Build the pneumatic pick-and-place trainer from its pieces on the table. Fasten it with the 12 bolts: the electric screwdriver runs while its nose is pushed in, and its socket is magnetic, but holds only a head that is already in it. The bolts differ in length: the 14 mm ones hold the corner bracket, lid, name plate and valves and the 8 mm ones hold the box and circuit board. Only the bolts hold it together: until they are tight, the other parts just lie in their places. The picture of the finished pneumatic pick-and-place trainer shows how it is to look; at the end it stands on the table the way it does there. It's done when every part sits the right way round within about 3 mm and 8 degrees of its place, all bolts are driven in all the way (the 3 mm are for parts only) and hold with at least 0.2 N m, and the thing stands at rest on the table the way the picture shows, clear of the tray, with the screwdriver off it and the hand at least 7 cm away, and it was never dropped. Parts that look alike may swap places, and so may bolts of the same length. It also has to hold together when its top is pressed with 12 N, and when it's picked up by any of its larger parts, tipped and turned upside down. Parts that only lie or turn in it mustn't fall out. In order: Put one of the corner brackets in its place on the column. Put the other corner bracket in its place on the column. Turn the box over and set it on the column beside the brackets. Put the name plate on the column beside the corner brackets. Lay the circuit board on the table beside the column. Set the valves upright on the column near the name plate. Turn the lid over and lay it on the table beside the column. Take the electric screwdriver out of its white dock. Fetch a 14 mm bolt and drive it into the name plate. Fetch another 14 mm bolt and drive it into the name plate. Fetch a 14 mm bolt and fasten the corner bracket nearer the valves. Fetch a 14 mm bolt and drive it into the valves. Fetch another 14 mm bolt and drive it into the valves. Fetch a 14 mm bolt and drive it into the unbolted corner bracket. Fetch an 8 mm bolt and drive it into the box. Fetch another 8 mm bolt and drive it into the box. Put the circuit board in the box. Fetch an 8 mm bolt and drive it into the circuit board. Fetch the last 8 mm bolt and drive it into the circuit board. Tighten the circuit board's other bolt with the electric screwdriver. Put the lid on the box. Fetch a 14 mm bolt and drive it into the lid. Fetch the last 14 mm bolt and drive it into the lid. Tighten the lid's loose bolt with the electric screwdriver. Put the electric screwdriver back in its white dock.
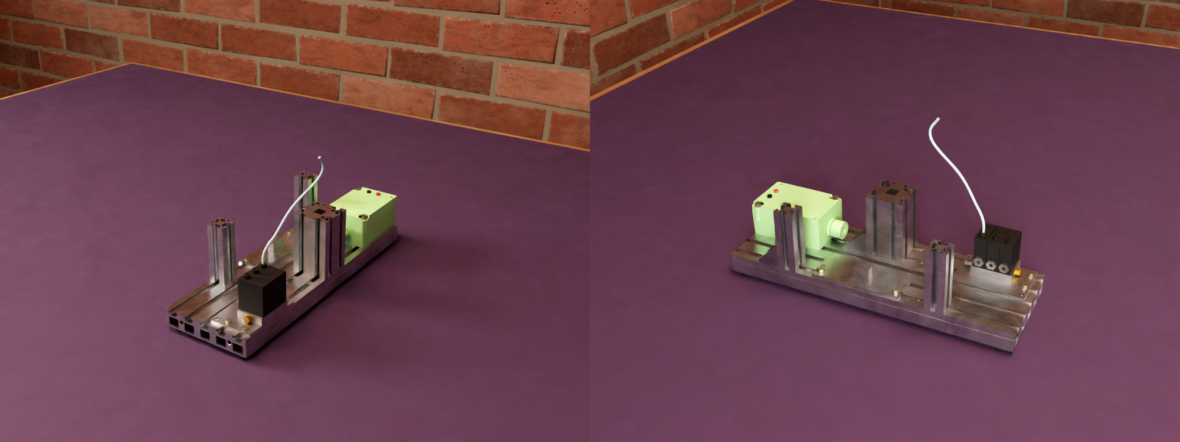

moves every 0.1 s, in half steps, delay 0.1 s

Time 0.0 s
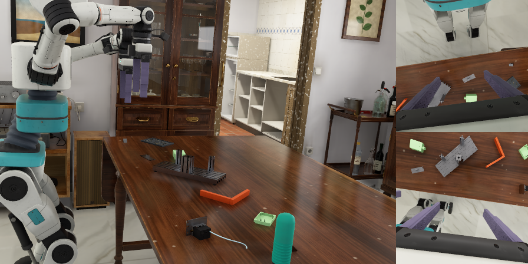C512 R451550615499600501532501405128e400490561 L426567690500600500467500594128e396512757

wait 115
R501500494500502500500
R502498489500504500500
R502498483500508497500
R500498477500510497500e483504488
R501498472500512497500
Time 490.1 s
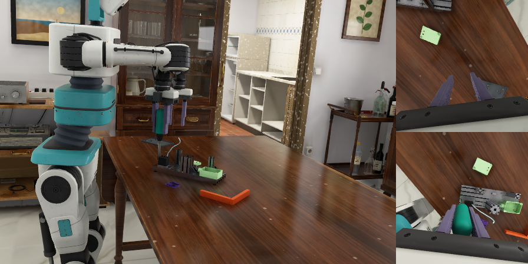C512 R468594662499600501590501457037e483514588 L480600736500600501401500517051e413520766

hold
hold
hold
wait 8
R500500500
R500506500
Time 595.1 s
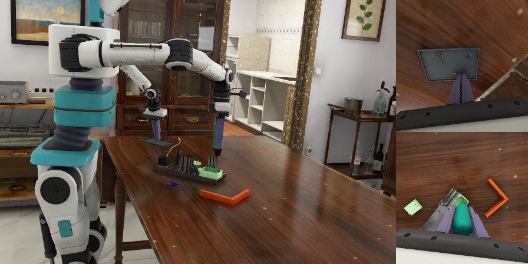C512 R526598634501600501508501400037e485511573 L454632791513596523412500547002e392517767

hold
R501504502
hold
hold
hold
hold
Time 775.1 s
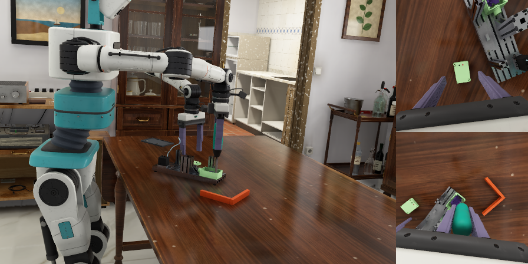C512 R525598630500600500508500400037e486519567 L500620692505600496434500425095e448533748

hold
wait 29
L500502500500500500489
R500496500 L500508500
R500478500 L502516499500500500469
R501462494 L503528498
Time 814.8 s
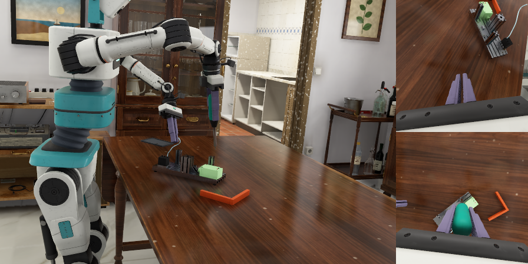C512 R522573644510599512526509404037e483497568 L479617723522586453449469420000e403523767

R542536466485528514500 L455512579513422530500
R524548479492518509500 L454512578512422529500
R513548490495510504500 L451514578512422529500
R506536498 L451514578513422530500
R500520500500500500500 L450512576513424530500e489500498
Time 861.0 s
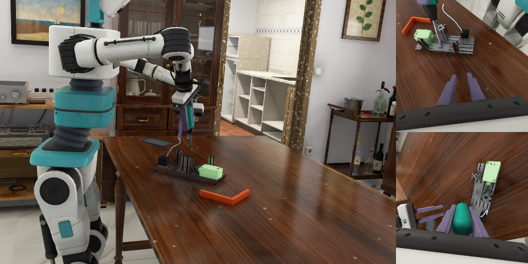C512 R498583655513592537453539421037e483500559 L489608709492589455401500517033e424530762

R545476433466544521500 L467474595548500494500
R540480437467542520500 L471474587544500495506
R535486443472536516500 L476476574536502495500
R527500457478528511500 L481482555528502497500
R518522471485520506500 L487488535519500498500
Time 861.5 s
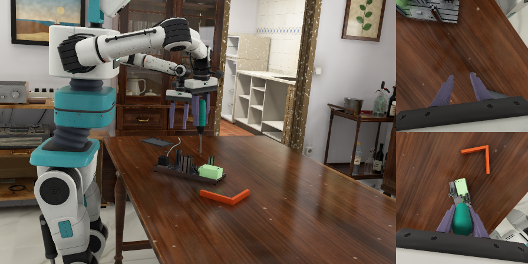C512 R508578640504600508423508436037e483497566 L482601731498600491401500517048e415524765

R511536484492510503500 L493494520512500499500
R504534495e503510508
R499522498 L498500501500500500505
R498508501499500498500
R500500500
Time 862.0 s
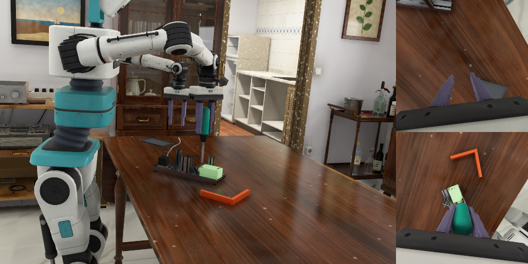C512 R511586636501600500418501443037e483500569 L480600736500600501401500517048e412523766

hold
L500500500500500500505
L500500500500500500497
hold
hold
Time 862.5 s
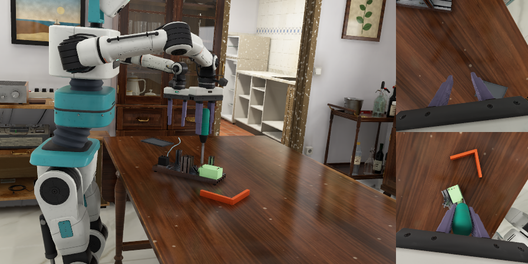C512 R511586636501600500417501443037e483500569 L480600736500600500401500517053e412523766

L499500498500500500507
hold
hold
hold
hold
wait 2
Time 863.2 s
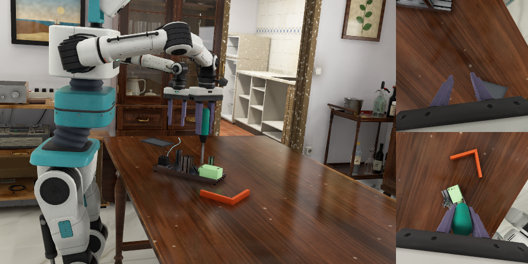C512 R511586636501600500418501443037e484500569 L480600736500600500401500517050e412523766

hold
hold
hold
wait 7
R500502500
R501508502
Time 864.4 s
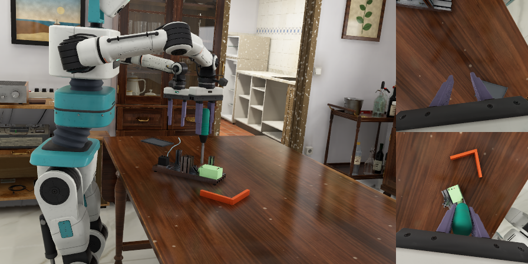C512 R511586636501600500418501443037e484500569 L480600736500600500401500517050e412523766

R501510502
R500508500
R500506500
R500504500
R500498500
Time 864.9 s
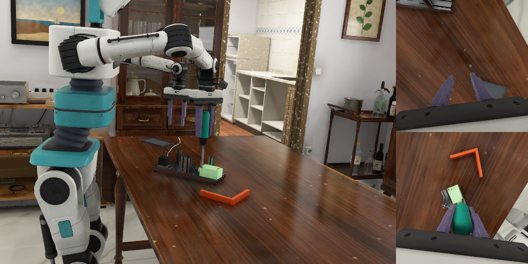C512 R511589636501600500418501443037e484501570 L480600736500600500401500517050e412523766

R500492500
hold
hold
hold
hold
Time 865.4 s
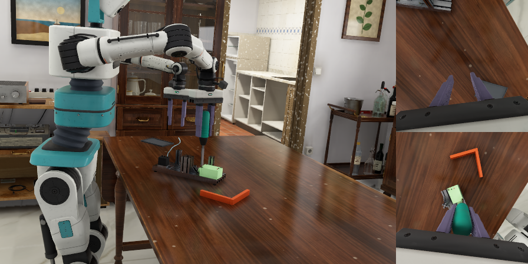C512 R511588636501600500418501443037e484501570 L480600736500600500401500517050e412523766

hold
hold
R500500500
R500506500
R499512498
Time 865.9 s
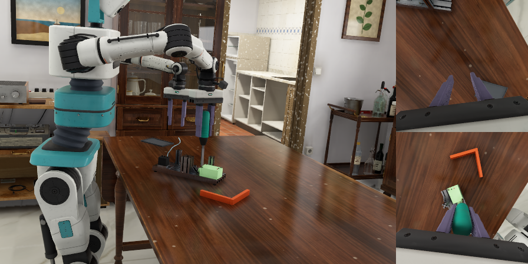C512 R511589636501600500418501443037e484501570 L480600736500600500401500517050e412523766

R500510500
R500510500
R500510500
hold
R497506500
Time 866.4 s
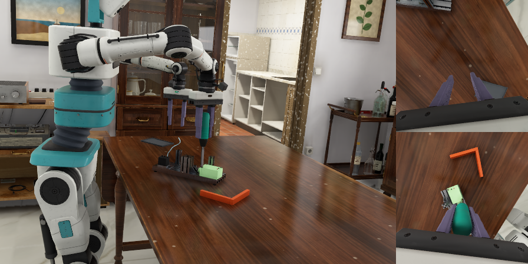C512 R511590636501600500417501444037e484502570 L480600736500600500401500517050e412523766

hold
hold
R499506498
hold
R500506497
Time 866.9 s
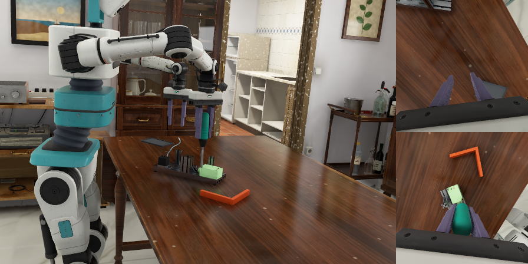C512 R510590636501600500418500443037e484502570 L480600736500600500401500517050e412523766

R503506498
hold
R502508499
hold
R503506500
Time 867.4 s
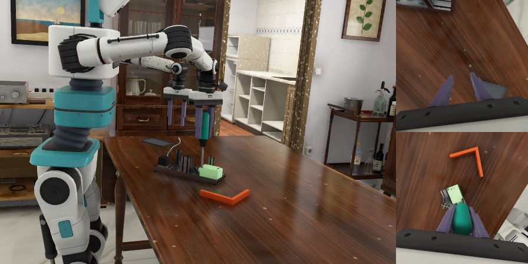C512 R511590636501600500417500444037e484502570 L480600736500600500401500517050e412523766

R501506502
R500508500
hold
hold
R500508497
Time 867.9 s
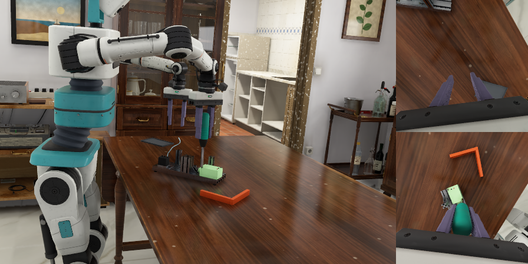C512 R511590636501600499417500444037e484502570 L480600736500600500401500517050e412523766

hold
hold
hold
hold
hold
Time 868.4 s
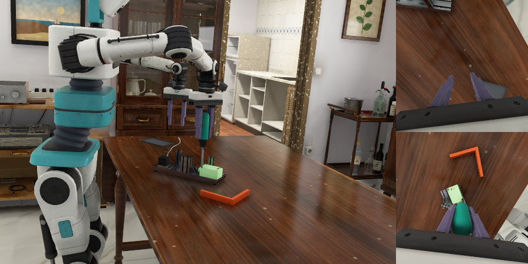C512 R511590636501600500418501443037e484502570 L480600736500600500401500517050e412523766

hold
hold
hold
R500504500
R500500500
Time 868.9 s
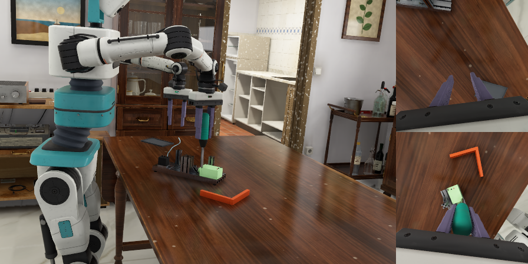C512 R511590636501600500417501444037e484502570 L480600736500600500401500517050e412523766

R500498500
hold
hold
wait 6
R500504500
R500510500
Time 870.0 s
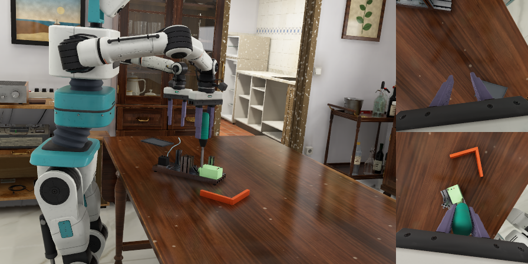C512 R511590636501600500418501443037e484502570 L480600736500600500401500517050e412523766

R500514500
hold
R502508499
hold
hold
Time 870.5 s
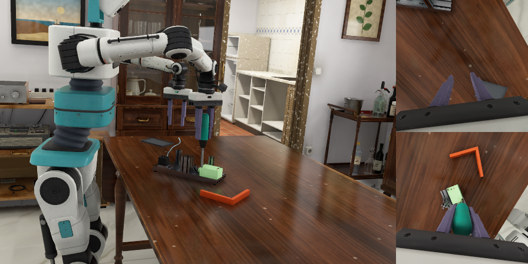C512 R511591636501600500418501443037e484503570 L480600736500600500401500517050e412523766

hold
hold
R502508499
hold
hold
